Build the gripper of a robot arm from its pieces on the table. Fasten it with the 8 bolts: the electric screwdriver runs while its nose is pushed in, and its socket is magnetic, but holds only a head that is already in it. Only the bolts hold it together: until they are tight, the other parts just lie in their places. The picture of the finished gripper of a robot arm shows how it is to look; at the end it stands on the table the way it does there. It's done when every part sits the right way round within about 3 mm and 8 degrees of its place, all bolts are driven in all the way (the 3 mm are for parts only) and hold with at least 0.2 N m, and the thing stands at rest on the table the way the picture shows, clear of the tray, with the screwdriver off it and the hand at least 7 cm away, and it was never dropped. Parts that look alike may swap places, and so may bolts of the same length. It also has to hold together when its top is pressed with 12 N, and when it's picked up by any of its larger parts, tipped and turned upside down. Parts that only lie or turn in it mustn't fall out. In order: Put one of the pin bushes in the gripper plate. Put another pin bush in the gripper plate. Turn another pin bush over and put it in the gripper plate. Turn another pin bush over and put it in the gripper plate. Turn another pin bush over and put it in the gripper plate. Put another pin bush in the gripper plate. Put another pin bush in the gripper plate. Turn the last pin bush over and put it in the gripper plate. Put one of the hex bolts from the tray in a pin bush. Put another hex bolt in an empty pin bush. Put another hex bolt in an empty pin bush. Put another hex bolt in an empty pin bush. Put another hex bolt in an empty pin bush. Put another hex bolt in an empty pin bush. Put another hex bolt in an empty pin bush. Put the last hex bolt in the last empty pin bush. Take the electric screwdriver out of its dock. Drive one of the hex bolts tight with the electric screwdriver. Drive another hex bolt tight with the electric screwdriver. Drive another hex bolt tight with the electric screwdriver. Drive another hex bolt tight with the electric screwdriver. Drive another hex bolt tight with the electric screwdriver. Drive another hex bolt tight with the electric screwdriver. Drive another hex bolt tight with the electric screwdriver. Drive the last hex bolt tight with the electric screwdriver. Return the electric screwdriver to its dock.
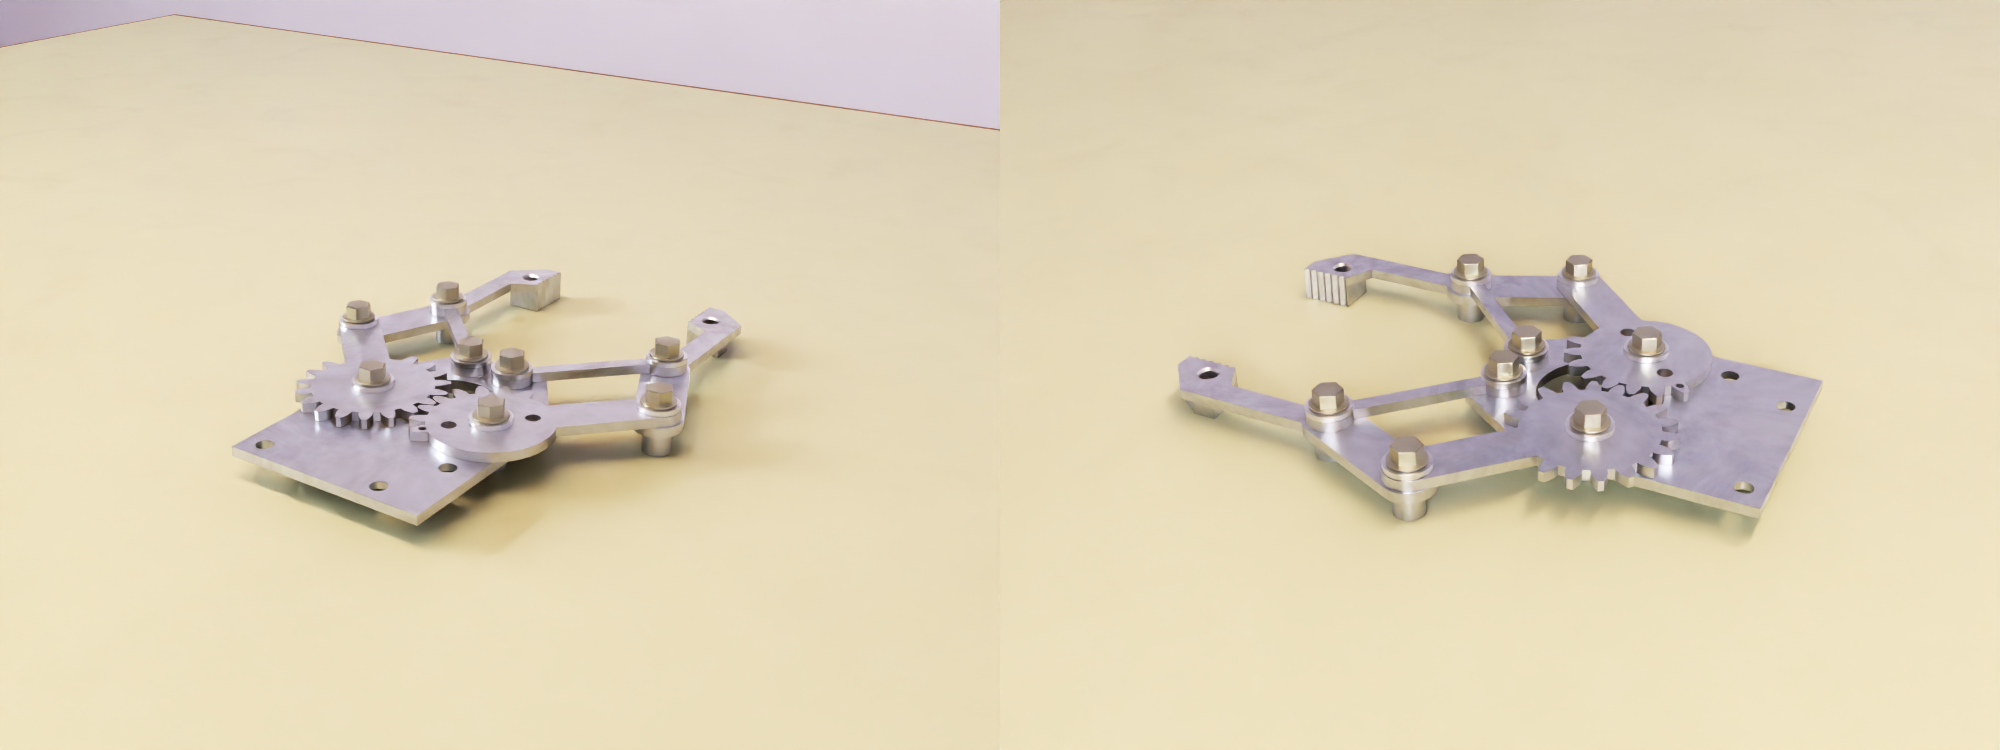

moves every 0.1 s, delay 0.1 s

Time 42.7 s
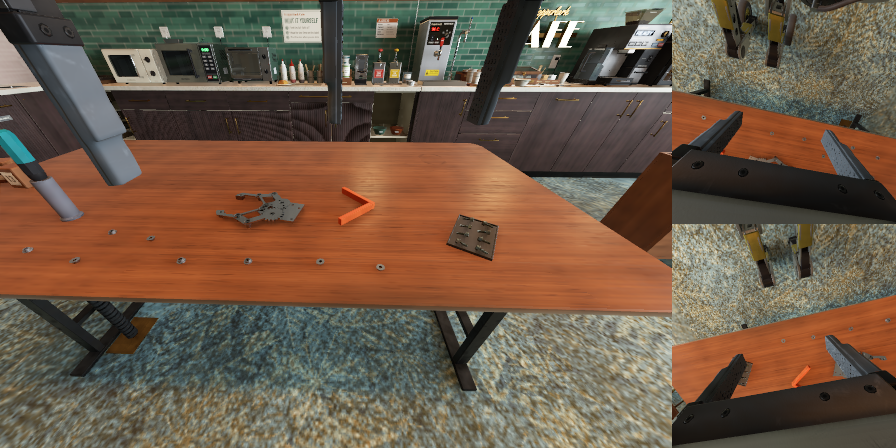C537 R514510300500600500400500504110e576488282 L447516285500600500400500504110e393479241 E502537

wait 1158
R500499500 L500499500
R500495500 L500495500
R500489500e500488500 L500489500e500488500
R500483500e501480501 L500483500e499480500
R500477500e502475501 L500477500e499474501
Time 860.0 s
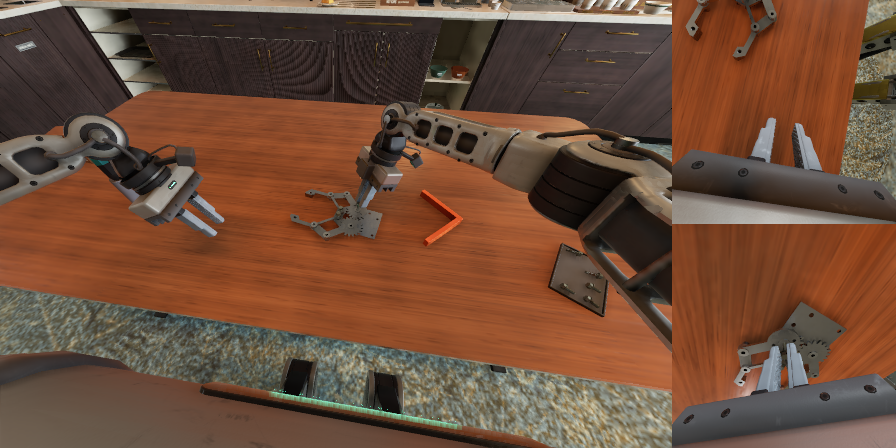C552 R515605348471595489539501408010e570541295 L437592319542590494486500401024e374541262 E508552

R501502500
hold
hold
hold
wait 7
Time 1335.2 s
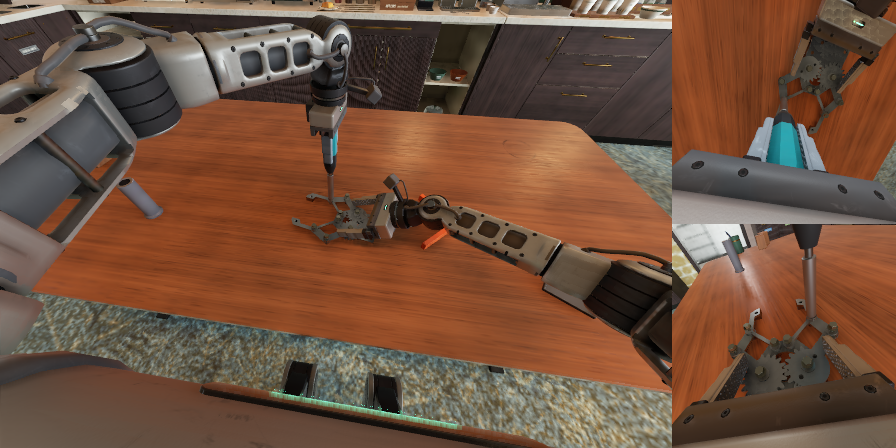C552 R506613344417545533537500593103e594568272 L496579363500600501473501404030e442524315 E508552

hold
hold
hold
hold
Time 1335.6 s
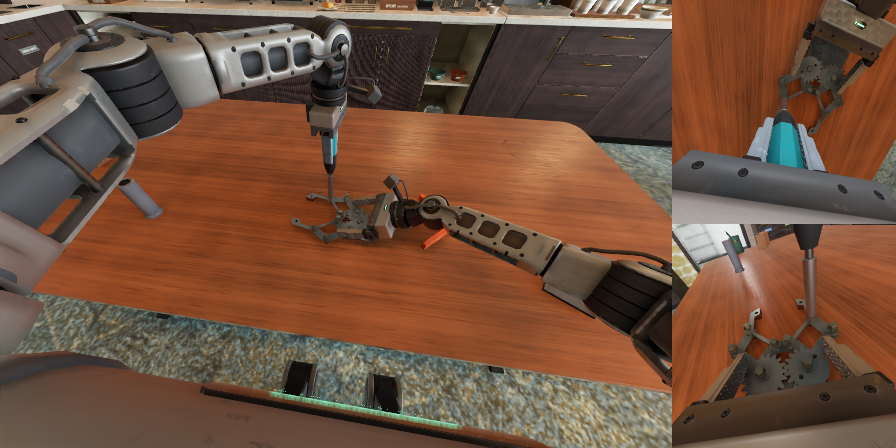C552 R506613344417545533537500593103e594568272 L496580363500600501473501404030e442524315 E508552

hold
hold
hold
hold
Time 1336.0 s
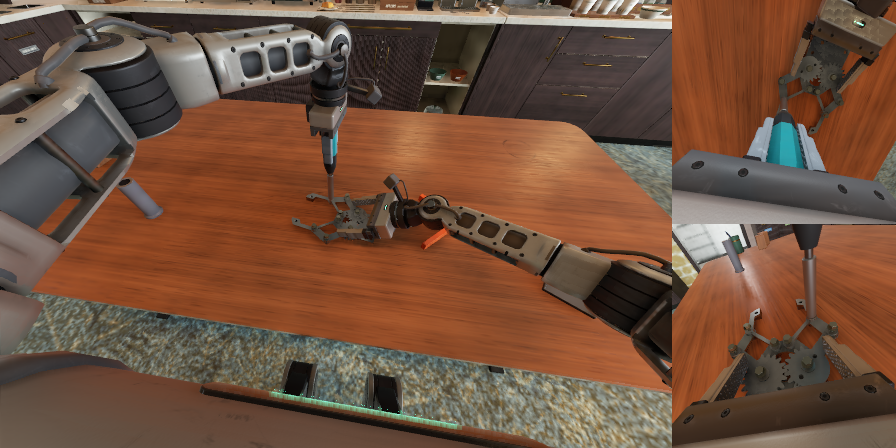C552 R506613344417545533537500593103e594568272 L496580363500600501473501404030e442524315 E508552

hold
L500505501
L500501501
L500497501
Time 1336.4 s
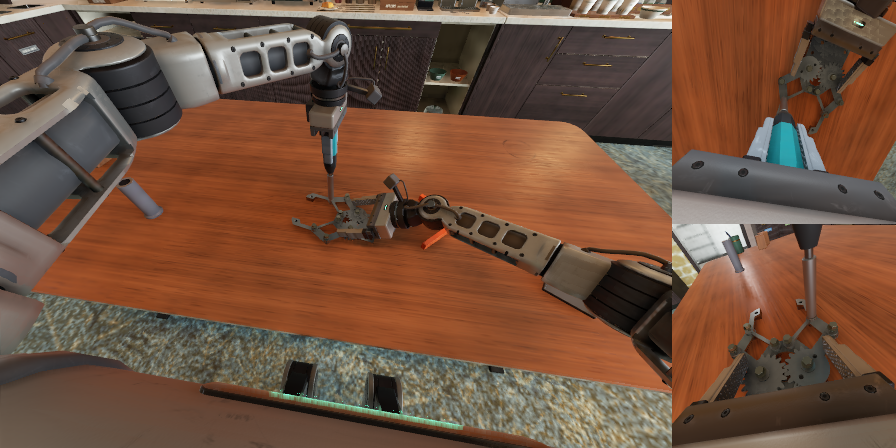C552 R506613344417545533537500593103e594568272 L496579363500600501473501404030e442523315 E508552

L500493501
L500489500
L500487500
L500491501
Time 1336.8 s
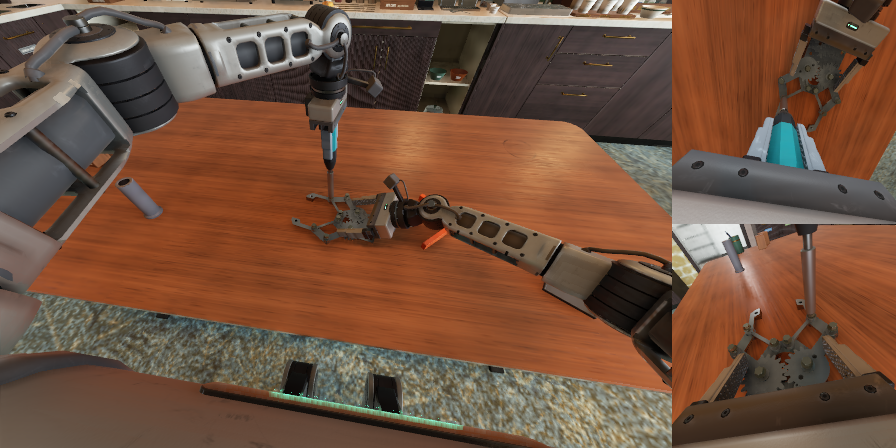C552 R506613344417545533537500593103e594567272 L496575362500600501473501404030e442521315 E508552

L500496502
hold
hold
hold
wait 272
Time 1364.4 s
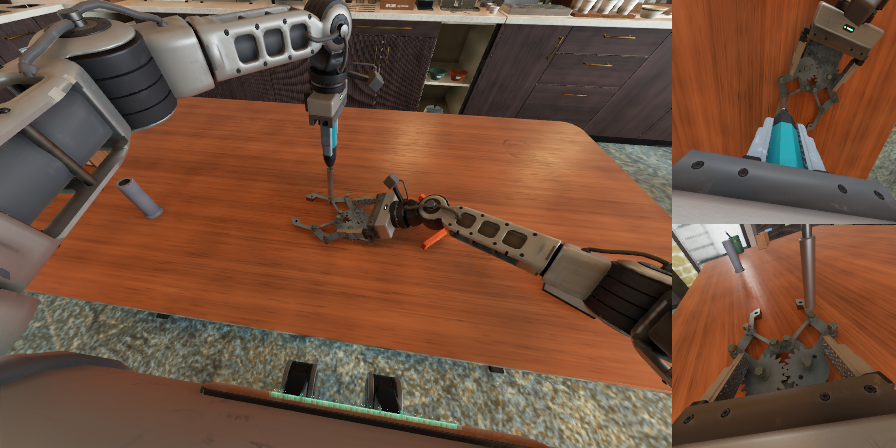C552 R506613344417545533537500593103e594568272 L496574362500600501473501404030e442521315 E508552

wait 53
L501500501
L506500502
L513500502
L519501503
L522502503
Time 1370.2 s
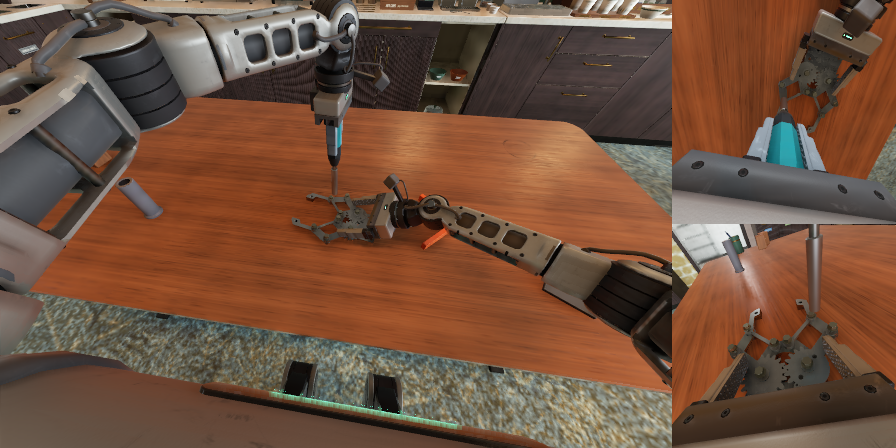C552 R506613344417545533537500593103e594568272 L502574363500600500473500404030e447521315 E508552

L520502503
L516502502
L509504502
L503505502
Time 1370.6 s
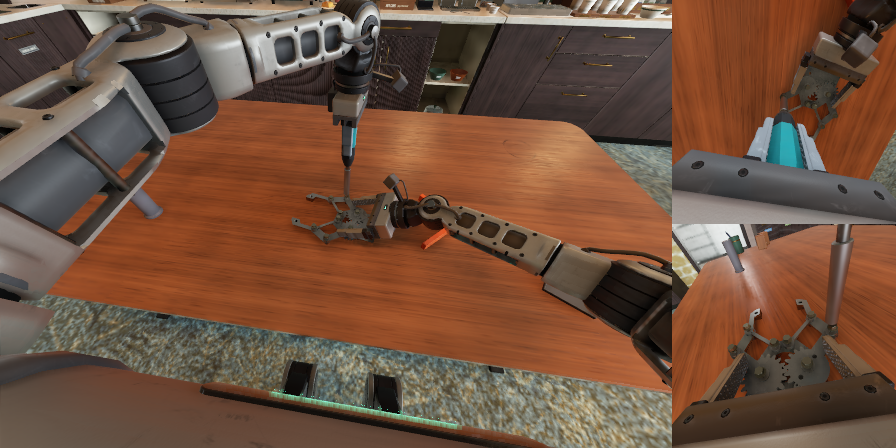C552 R506613344417545533537500593103e594568272 L508575363500600501473501404030e455522314 E508552

L500505502
L500505501
hold
L500505501
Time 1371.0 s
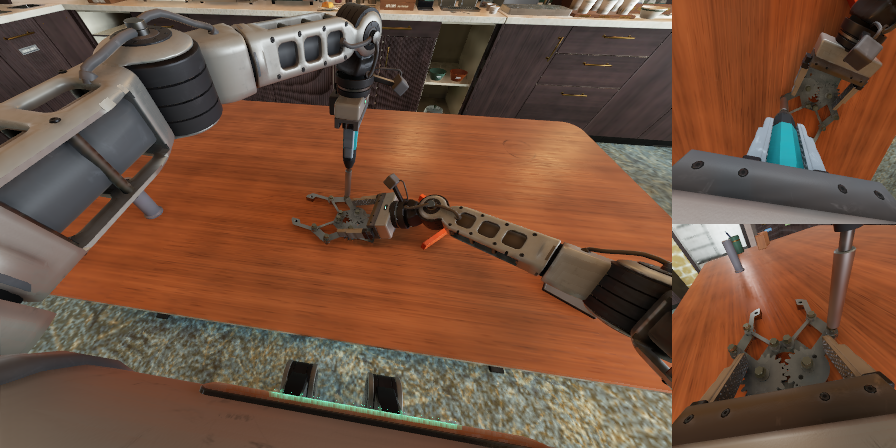C552 R506613344417545533537500593103e594568272 L508576363500600501473501404030e455522314 E508552

hold
L500505501
L500505501
hold
L500506501
hold
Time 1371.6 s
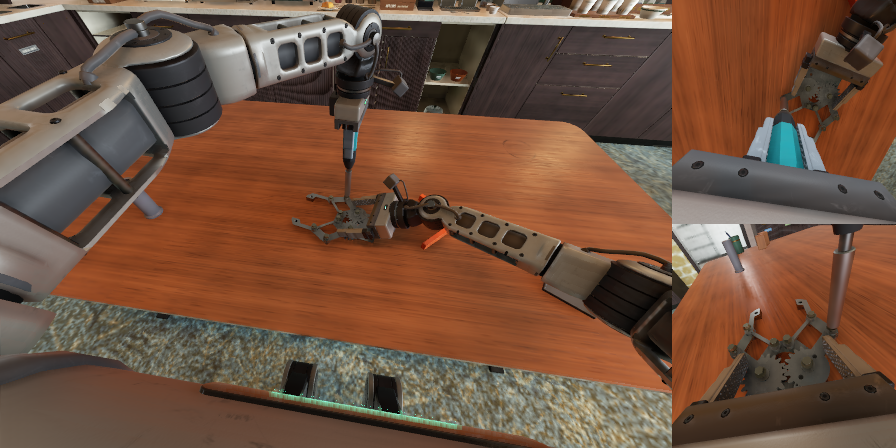C552 R506613344417545533537500593103e594568272 L508576363500600501473501404030e455523314 E508552

L500506502
hold
L501506501
L500507501
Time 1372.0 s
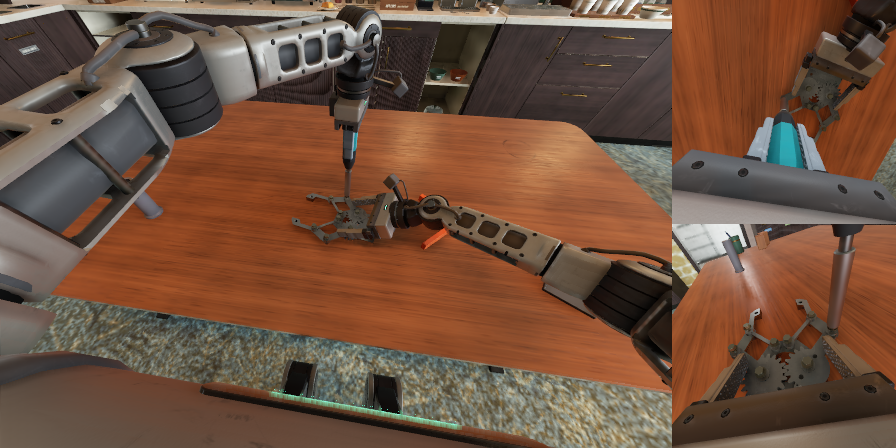C552 R506613344417545533537500593103e594568272 L508577363500600501473501404030e455523314 E508552

hold
hold
hold
hold
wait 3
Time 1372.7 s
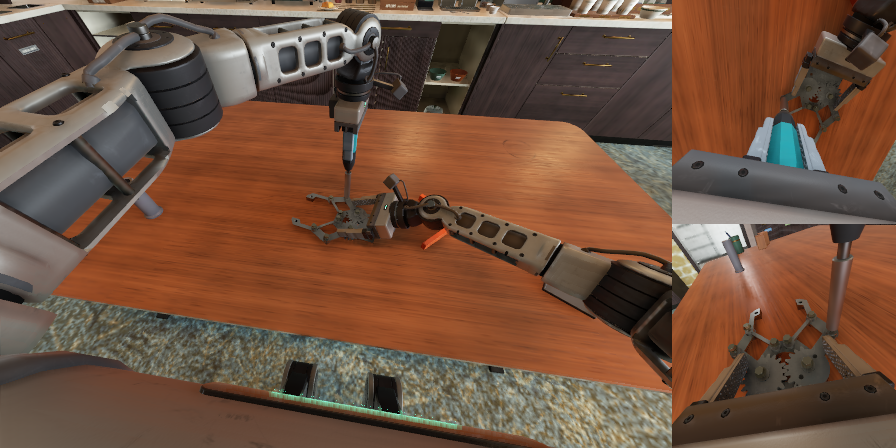C552 R506613344417545533537500593103e594568272 L508578363500600501473501404030e455523314 E508552

hold
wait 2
L501505501
L500506501
L500507501
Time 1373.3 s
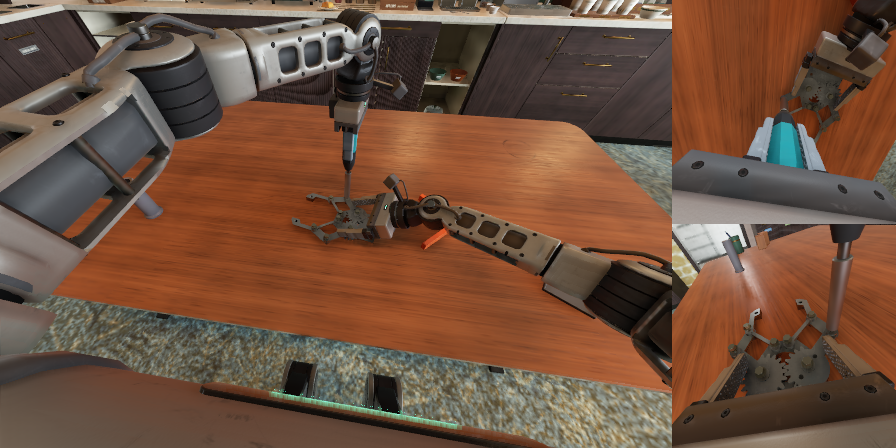C552 R506613344417545533537500593103e594568272 L508578363500600501473501404030e455523314 E508552

L500507501
L500508501
hold
hold
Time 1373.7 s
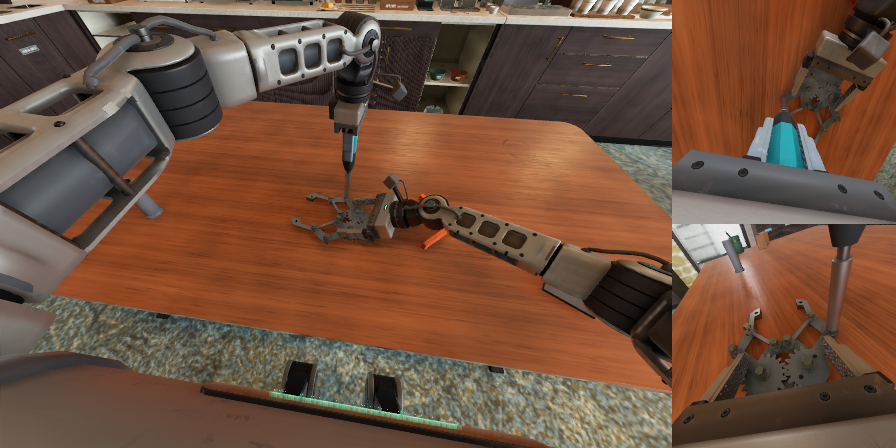C552 R506613344417545533537500593103e594568272 L508578363500600501473501404030e455524314 E508552

L500507501
hold
L500508502
hold
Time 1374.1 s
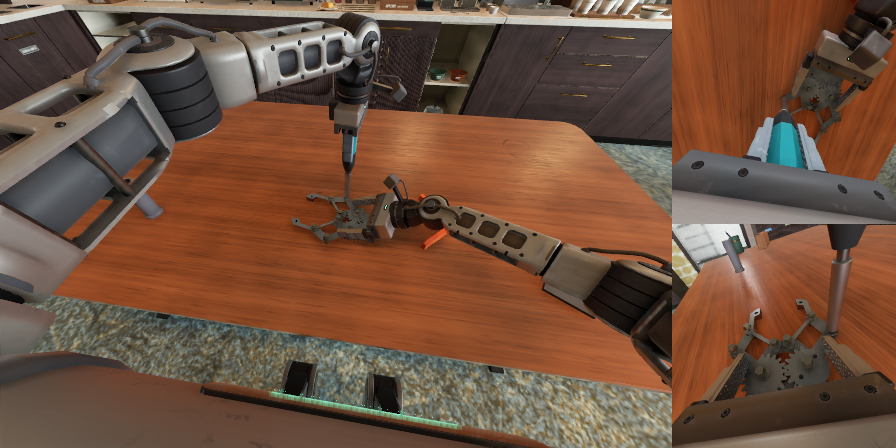C552 R506613344417545533537500593103e594568272 L508579363500600501473501404030e455524314 E508552

hold
L501508502
hold
L500507501
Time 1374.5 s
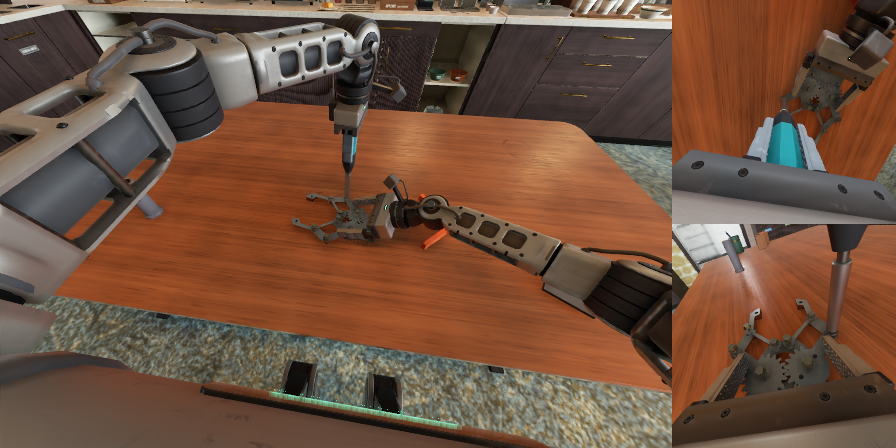C552 R506613344417545533537500593103e594568272 L508579363500600501473501404030e455524314 E508552

hold
L499507501
hold
L500507502
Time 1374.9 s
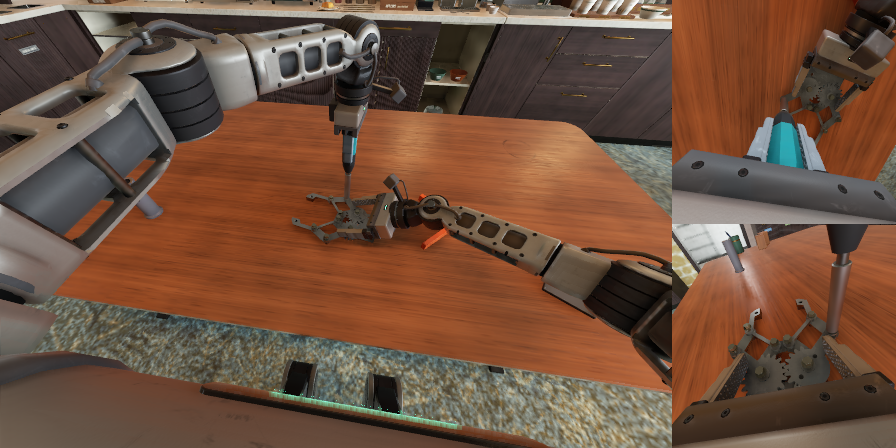C552 R506613344417545533537500593103e594568272 L508579363500600501473501404030e454524314 E508552

hold
L500507501
hold
hold
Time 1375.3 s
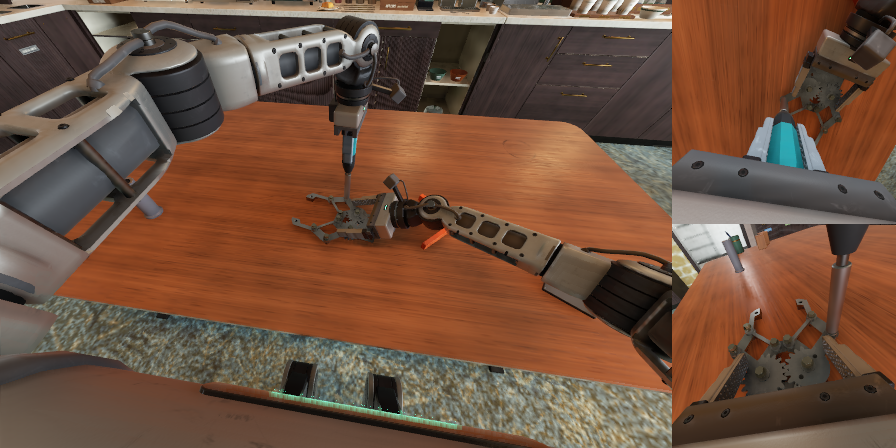C552 R506613344417545533537500593103e594568272 L508580363500600501474501403030e455524314 E508552

hold
hold
hold
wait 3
L500503501
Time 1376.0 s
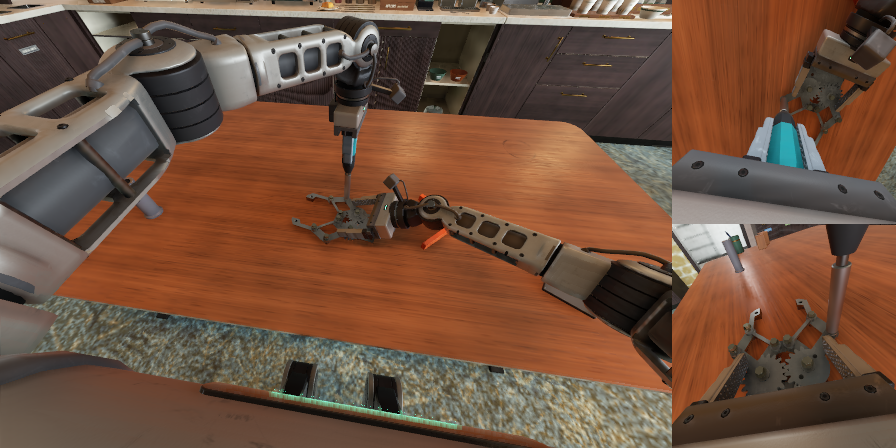C552 R506613344417545533537500593103e594568272 L508580363500600501473501404030e455524314 E508552

L500499501
L501495502
L501492502
L501487501
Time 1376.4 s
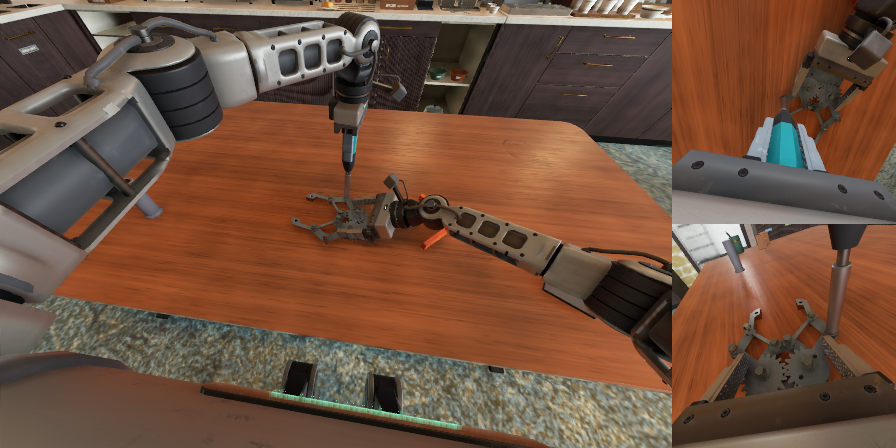C552 R506613344417545533537500593103e594567272 L508577363500600500473500404030e455523314 E508552

L500488501
L500493502
L500498502
hold
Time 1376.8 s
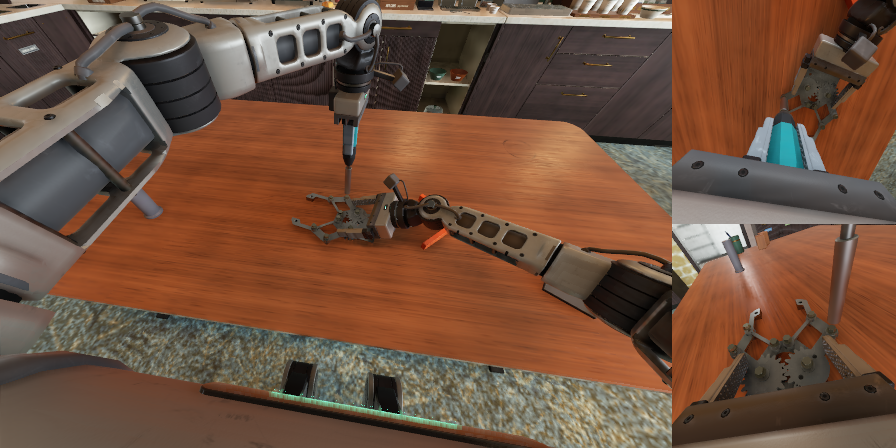C552 R506613344417545533537500593103e594567272 L508574363500600501473501404030e455521314 E508552

hold
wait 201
L500500500
L498500493
L495500485
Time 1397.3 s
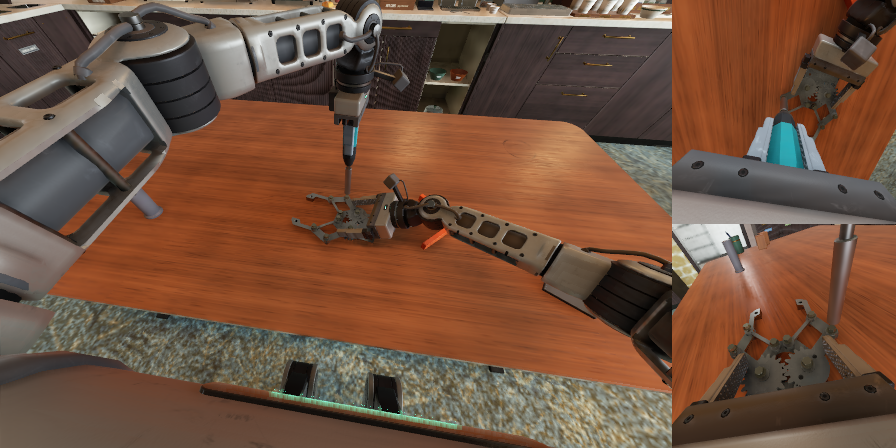C552 R506613344417545533537500593103e594568272 L507574361500600501473501404030e453521314 E508552

L493501478e474494501
L492501474
L492500475
L493500480
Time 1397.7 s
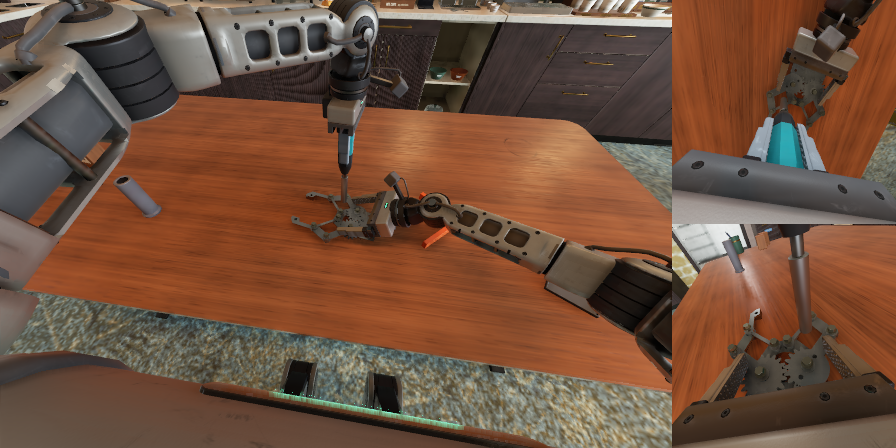C552 R506611344417545533537500593103e595567272 L504573351500600501473501404030e442518314 E508552

L496503487
L499505495
L500505499
L500505501
